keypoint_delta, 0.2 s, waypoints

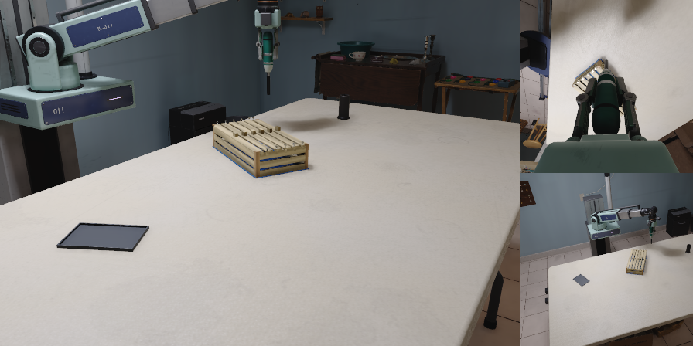R 24 183 1551, 1 100 0, 99 -1 -16, 30. Base. Camera 449, 0 35 94, 100 1 0

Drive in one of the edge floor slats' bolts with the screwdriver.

R470509472528500495469500505
